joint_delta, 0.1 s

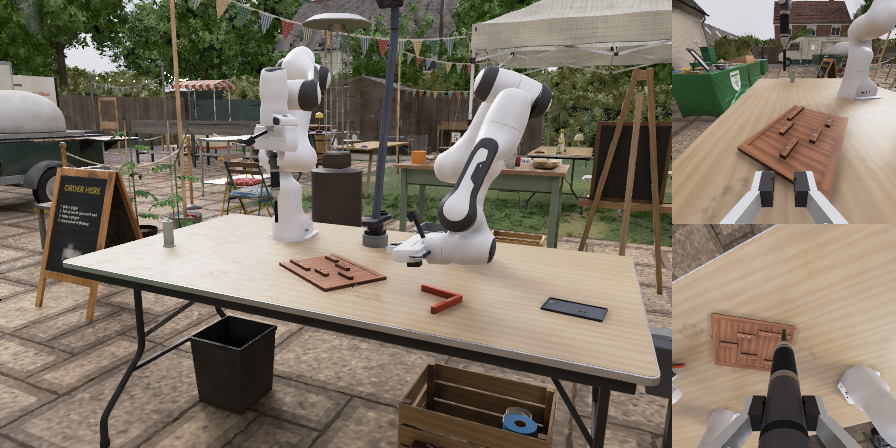R joints -3 -24 27 137 12 64 40, 449 -163 359, 2 0 -100, -39 -92 -1, 30. L joints -54 33 41 143 66 69 18, 452 240 127, 0 -100 -9, -100 0 0, 16. Camera 1811 738 511, -87 -44 -21, -45 89 0

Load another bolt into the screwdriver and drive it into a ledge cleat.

R493482473521492501463470
